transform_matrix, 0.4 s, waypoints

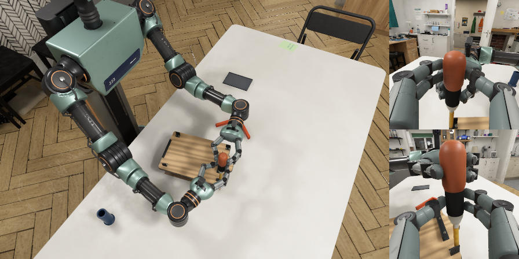R 662 -137 206, 18 98 -5, 98 -18 2, 23, tips 0 -19 144, 12 21 147, -12 20 146. L 663 -126 253, 16 -99 -1, -99 -16 0, 27, tips 0 22 145, 12 -22 146, -12 -22 146. Base. Camera 829 -524 1088, -32 46 -83, 86 51 -5
right matrix: -0.015 0.984 0.179 0.662 0.049 -0.178 0.983 -0.137 0.999 0.024 -0.045 0.206; gripper: 0.023; thumb: 0.000 -0.019 0.144; index: 0.012 0.021 0.147; middle: -0.012 0.020 0.146
left matrix: 0.003 -0.987 0.163 0.663 -0.007 -0.163 -0.987 -0.126 1.000 0.002 -0.008 0.253; gripper: 0.027; thumb: 0.000 0.022 0.145; index: 0.012 -0.022 0.146; middle: -0.012 -0.022 0.146
base: 0.000 0.000 0.000

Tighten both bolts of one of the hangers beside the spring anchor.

right matrix: -0.022 0.991 0.131 0.662 0.054 -0.130 0.990 -0.139 0.998 0.029 -0.051 0.208; gripper: 0.031; thumb: 0.000 -0.024 0.144; index: 0.012 0.025 0.147; middle: -0.012 0.025 0.146
left matrix: 0.004 -0.977 0.215 0.662 -0.008 -0.215 -0.977 -0.125 1.000 0.003 -0.009 0.254; gripper: 0.012; thumb: 0.000 -0.011 0.128; index: 0.012 0.005 0.136; middle: -0.012 0.003 0.136
